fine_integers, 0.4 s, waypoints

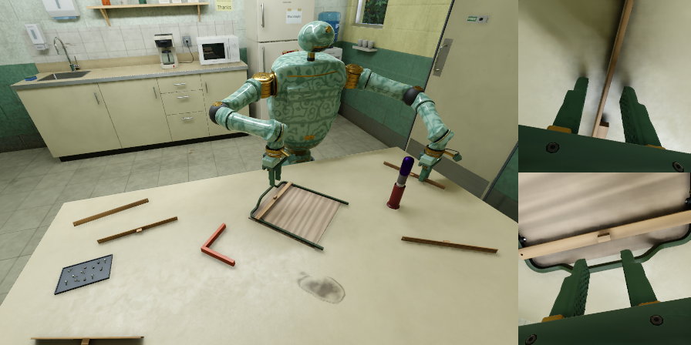R 529 -310 115, 1 0 -100, 67 -74 0, 34. L 573 389 19, 0 1 -100, 40 -92 -1, 34. Base. Camera 1305 -548 692, -81 18 -55, 24 97 -3
52918,-30984,11473,-29304,-11281,-115,3392,57251,38867,1903,-30662,-6340,-43,3445,0,0,0

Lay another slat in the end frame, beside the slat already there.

52919,-30976,11460,-29303,-11288,-136,3392,57279,38878,1860,-30679,-6344,-19,2444,-15,26,5
